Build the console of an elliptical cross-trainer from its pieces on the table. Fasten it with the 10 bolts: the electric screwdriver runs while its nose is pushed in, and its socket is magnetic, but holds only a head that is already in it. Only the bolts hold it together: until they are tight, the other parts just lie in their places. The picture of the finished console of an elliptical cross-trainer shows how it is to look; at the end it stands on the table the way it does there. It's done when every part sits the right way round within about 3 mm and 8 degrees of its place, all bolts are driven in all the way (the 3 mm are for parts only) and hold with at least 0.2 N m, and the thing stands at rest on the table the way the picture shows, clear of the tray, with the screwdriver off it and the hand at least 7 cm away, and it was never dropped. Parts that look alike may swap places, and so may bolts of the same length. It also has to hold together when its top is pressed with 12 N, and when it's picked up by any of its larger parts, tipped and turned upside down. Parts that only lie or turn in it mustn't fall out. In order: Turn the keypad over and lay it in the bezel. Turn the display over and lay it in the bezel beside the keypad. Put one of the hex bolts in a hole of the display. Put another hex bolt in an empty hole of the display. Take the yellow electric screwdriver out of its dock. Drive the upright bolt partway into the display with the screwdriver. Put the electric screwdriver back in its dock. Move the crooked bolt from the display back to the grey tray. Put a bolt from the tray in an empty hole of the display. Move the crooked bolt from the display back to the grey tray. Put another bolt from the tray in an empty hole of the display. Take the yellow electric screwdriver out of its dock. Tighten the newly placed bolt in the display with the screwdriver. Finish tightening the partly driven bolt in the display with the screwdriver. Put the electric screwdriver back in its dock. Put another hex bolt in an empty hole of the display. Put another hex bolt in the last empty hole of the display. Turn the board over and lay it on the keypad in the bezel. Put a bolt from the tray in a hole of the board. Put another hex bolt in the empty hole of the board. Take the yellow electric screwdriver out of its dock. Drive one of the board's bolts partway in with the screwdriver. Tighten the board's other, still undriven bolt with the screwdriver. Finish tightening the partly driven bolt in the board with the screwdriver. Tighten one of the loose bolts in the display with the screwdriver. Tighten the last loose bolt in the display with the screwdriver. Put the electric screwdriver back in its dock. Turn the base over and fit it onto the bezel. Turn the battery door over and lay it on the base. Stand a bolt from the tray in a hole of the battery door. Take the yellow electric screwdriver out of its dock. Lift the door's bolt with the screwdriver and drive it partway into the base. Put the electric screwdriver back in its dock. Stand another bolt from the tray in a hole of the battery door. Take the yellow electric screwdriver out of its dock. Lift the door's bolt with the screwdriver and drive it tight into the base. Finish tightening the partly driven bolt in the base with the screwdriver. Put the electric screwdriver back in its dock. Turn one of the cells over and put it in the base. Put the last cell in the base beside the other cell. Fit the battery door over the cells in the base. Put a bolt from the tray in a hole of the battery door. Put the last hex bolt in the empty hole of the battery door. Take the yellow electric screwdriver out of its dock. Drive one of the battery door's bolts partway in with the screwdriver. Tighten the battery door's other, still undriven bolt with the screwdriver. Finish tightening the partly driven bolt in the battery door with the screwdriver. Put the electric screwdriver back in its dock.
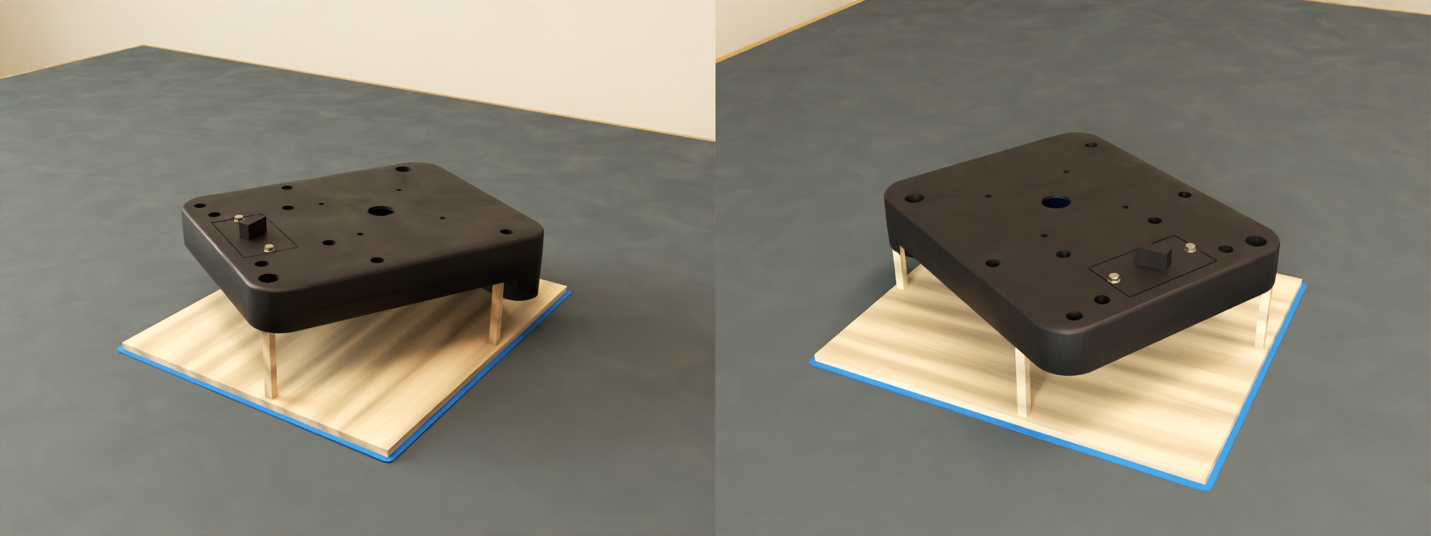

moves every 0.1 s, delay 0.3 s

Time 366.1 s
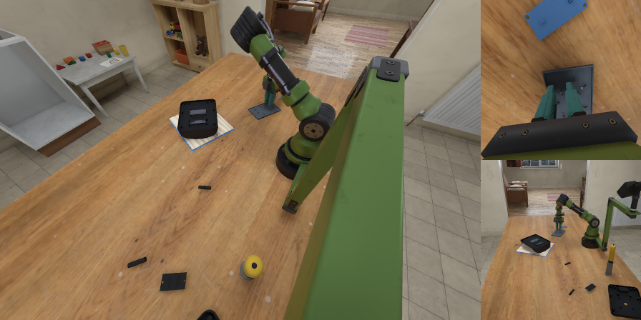C554 R535628436496600498554500416022e503533379

R499505500
R499504501
hold
hold
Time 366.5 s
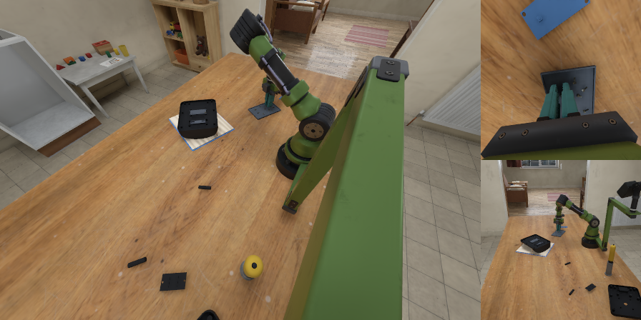C554 R535630436497600497554500416011e502534379

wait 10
R500501500500500500489
hold
hold
hold
hold
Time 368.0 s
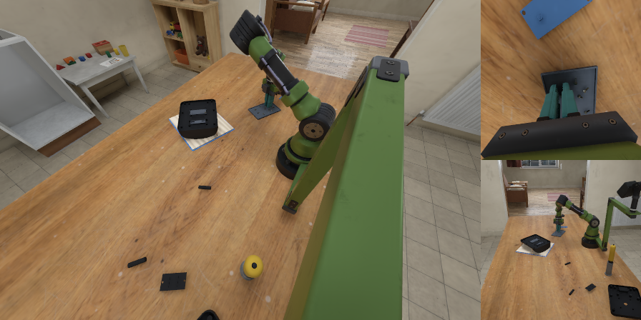C554 R535631436497600498554500416011e502535380

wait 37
R500499500
R498491499500498501500
R495482498500495502500
R489481496500490504500
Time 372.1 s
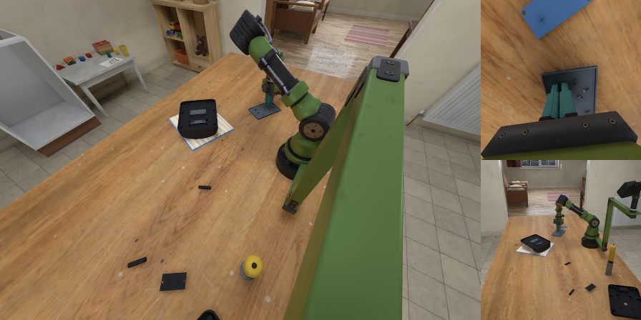C554 R535631437497600498554500416006e502535380

R484485496499486507500
R481489494499484508500e506490494
R480492493500484508500
R479493493500484508500
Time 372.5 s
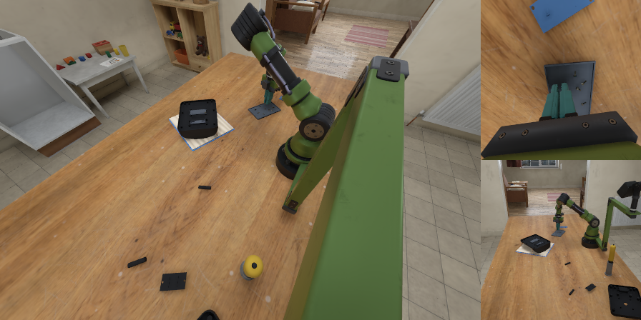C554 R531624435492600497563503423006e505529376

R479493495500483508500
R479493495501483508500
R480493494501484508500
R480494494501484508500
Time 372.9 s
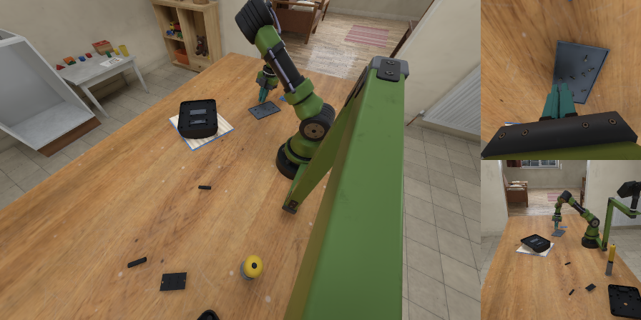C554 R524621433483598494578510438006e506526374

R480494495501484508500
R481494494501484508500
R482494494502484509500
R482495494502484509500
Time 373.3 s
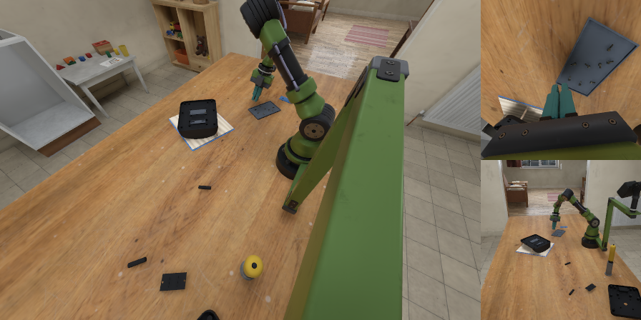C554 R514618430473596490589521460006e509522373

R482496493502484509500
R482495494503484509500
R482495495503484509500
R482495494503485509500
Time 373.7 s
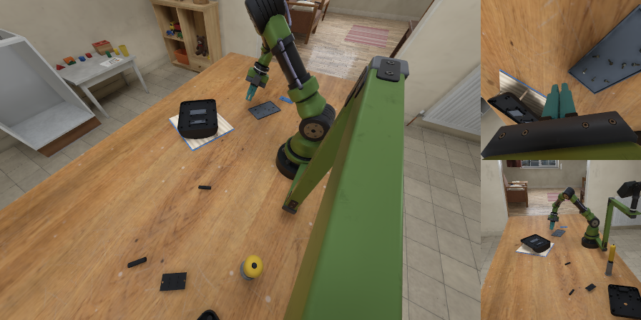C554 R506615428464592484593533483006e512520373

R482495494503485509500
R482496494503485509500
R482497494503485510500
R482496495504485510500e498503503
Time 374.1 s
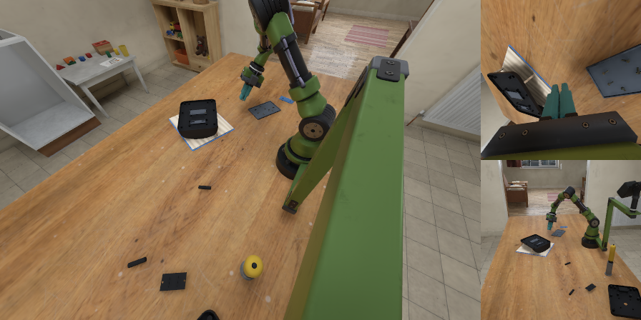C554 R498613425456587479589546507006e514520373

R482496496504485510500
R482496495504485510500
R482495495504486510500
R482495495504486510500
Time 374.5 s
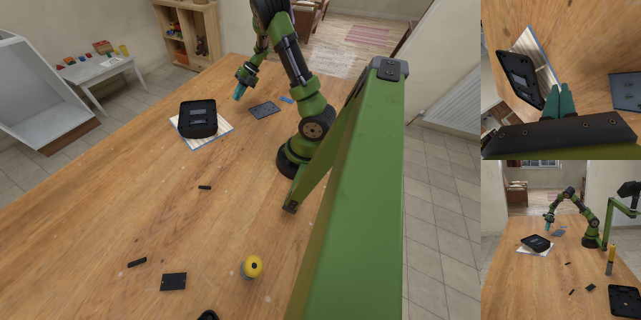C554 R490611423450582472577557530006e514520374

R483496495504486511500
R484497494505486511500
R484497494505486511500
R484497494505486511500
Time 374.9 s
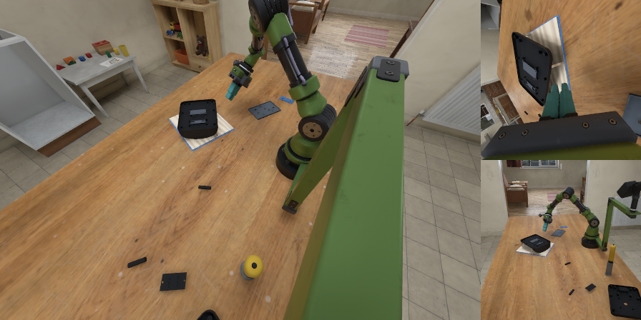C554 R482609420445576465558565549006e514521376

R484498494505486511500
R484498494505487511500
R484498494505487511500
R484499494505487512500
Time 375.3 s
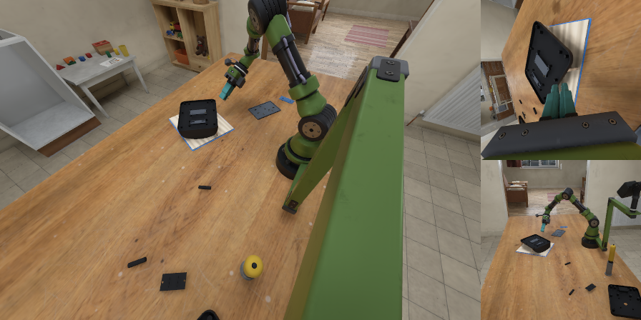C554 R475608418441569458535568564006e513523378

R484499494505487512500
R483497495506488512500
R483497495506488512500
R483498495506488512500
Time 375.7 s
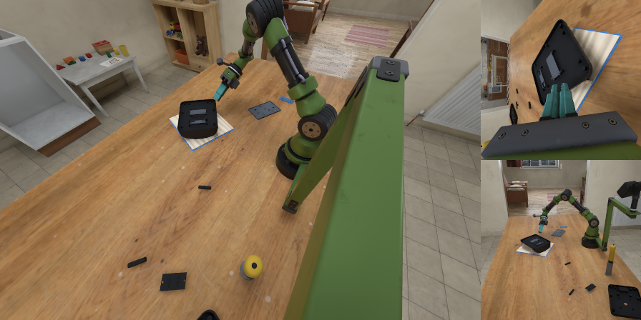C554 R468607415439562451508567574006e512525381

R484499495506488512500
R484499495505489513500
R485498494505488513500
R485498495506489513500
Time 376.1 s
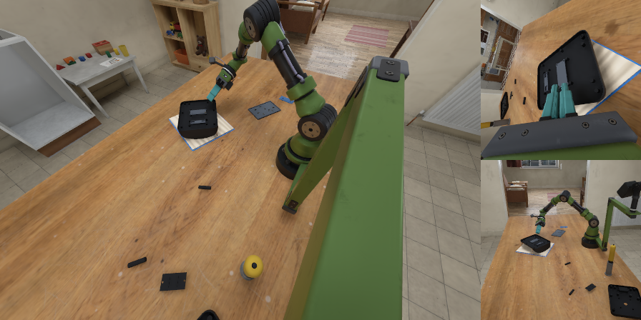C554 R460606413438556444482559579006e511528383

R485498495506489513500
R485500495506489513500
R486500494506489513500
R485500494506490514500
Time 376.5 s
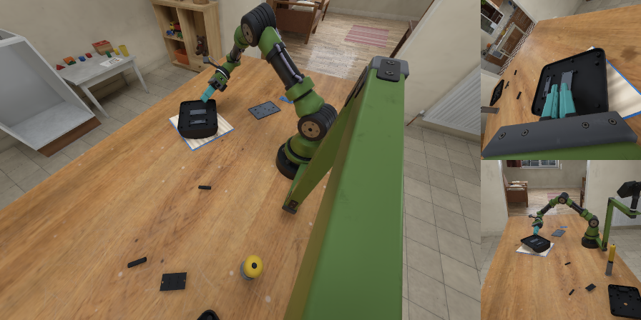C554 R454605410438549438458546578006e509532386

R485500496506490514500
R485501495506490514500
R485501494505490514500
R486504494505491513500
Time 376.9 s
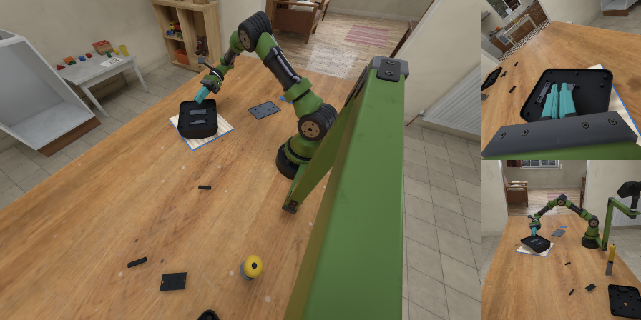C554 R446605407440541431435525572006e507538389

R488508496505493511500
R492509498503496507500
R496509499501498503500
R499507499
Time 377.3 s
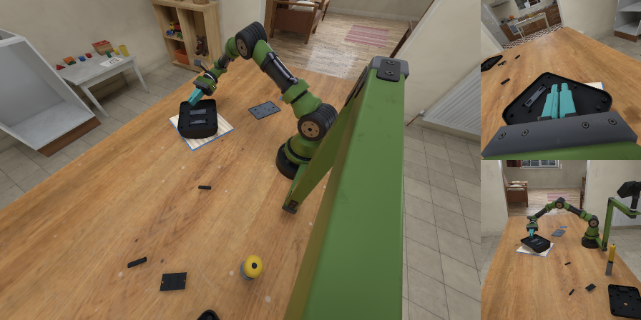C554 R440606405443536426423507563006e505543391

R500505500
R500503500
hold
hold
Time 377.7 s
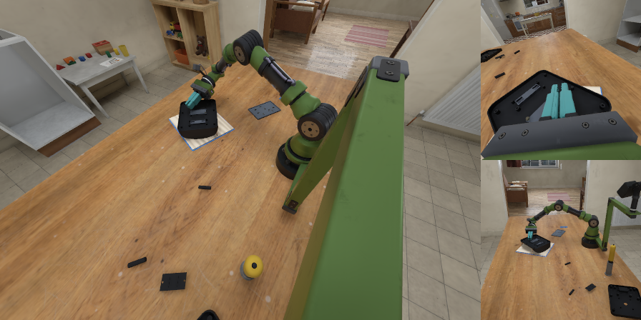C554 R438610405443534425420500560006e503547392

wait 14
R500500500501500500500
hold
R500501500
R500502500
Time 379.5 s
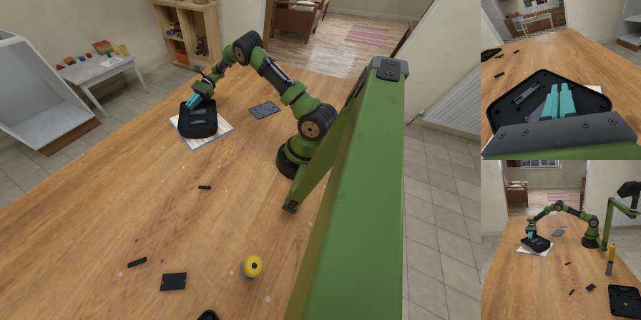C554 R438611405443534425420500560006e503548392

R499503500
hold
R500501500
hold
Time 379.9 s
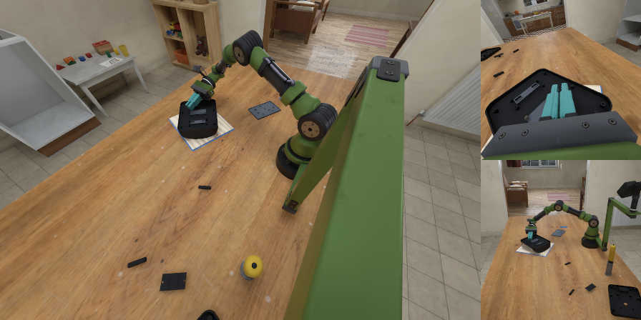C554 R438611405443535425420500560006e503548392

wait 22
R500501500
hold
R501501500
R500502500
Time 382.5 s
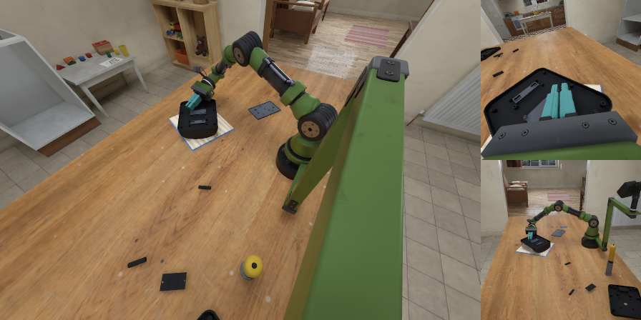C554 R438612405443535425420500560006e503548392

hold
hold
hold
R500501499
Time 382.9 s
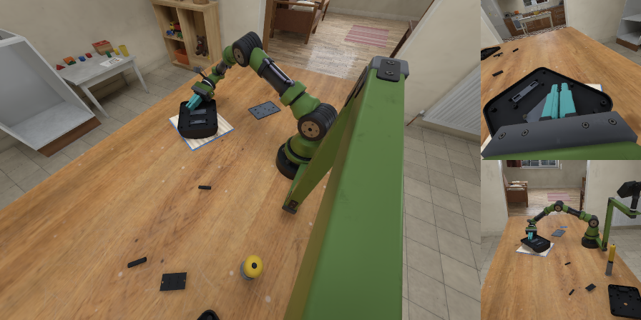C554 R438612405443535425420500560006e503549392

hold
hold
R501501499
hold
R500501500
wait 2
R499501500
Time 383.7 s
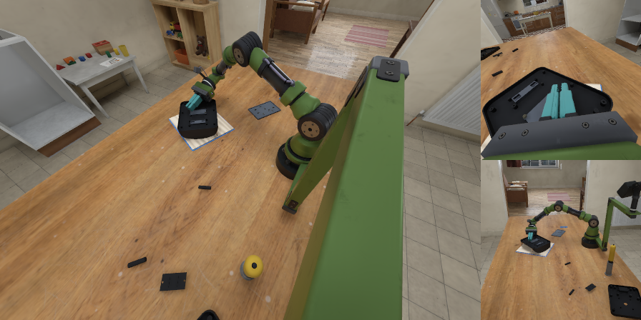C554 R438612405443535425420500561006e503548392

hold
hold
hold
hold
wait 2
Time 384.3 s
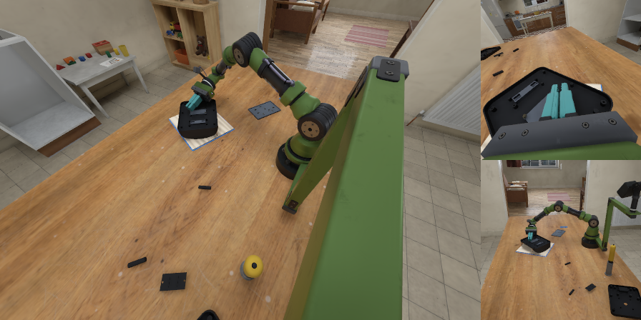C554 R438612405444535425420500560006e503549392

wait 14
R499499500
hold
hold
hold
R500500500
R500501500
hold
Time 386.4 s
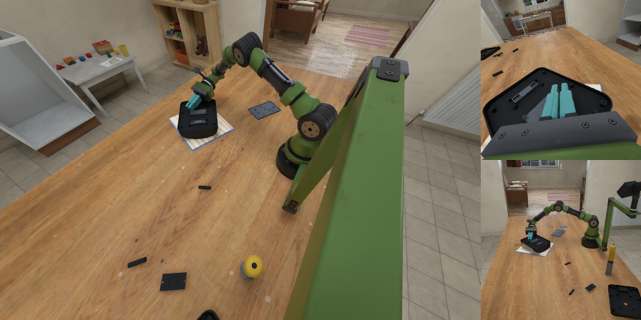C554 R438612405443535425420500560006e503549392

R500501499
R501501499
hold
R501502501
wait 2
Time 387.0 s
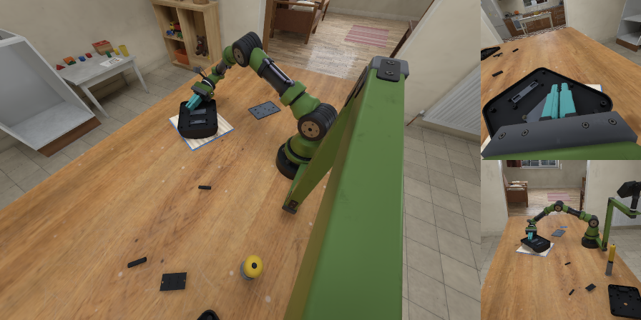C554 R438612405443535425420500560006e503548392

R500501501
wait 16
R500502501501500500514
R500502501501500500505
hold
hold
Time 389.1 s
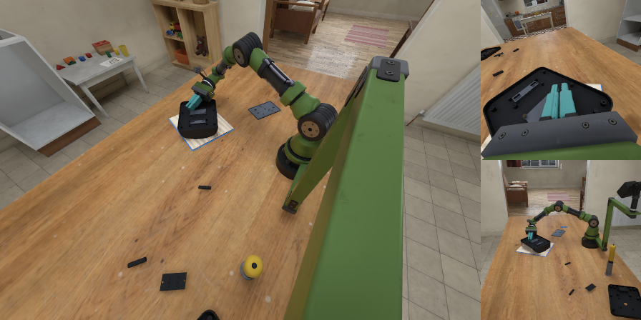C554 R438612405444534425420500560006e503549392

hold
hold
R501499500500500500505
R501495500e498498497
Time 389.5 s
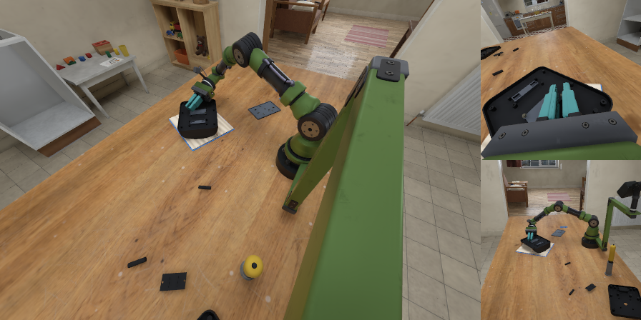C554 R438613405444535425420499560011e503549392

R500491500499500500511
R499491500
R500493500500500500513
R500495499
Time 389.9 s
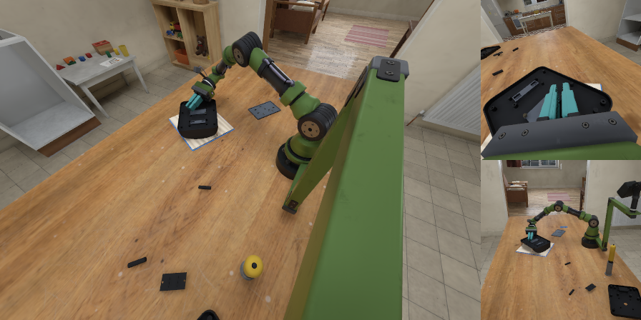C554 R438612405444535425420499560011e502548391

hold
R499499500
hold
hold
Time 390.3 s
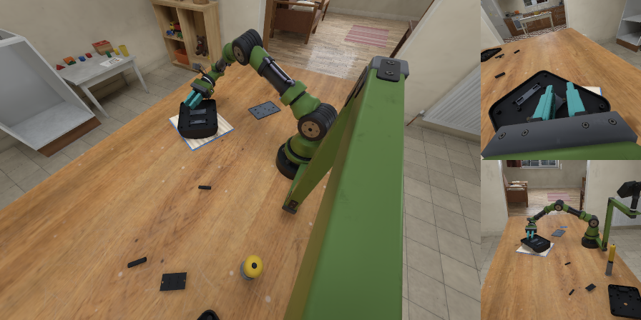C554 R438609405444535425420500560025e503546391

hold
hold
hold
hold
